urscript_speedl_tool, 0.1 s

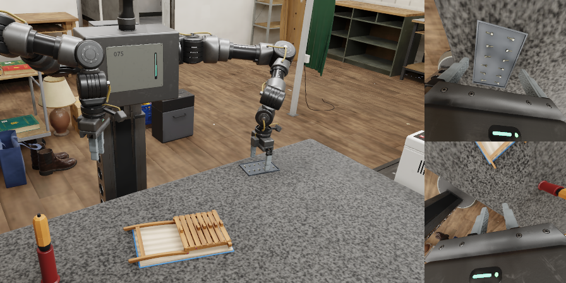R -310 557 1019, -1 100 0, -10 0 -99, 32. L 240 793 1442, 0 100 0, 38 0 -92, 110. Base. Camera 829, 2 44 90, 100 -5 0

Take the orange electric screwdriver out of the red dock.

speedl(in_tool([0.000, 0.000, 0.000, 0.00, 0.00, 0.00]), a=5) # right
rq_move(182) # right
speedl(in_tool([-0.002, -0.002, -0.014, 0.00, 0.00, 0.00]), a=5) # left
rq_move(0) # left
set_base([0.000, 0.000, 0.00])
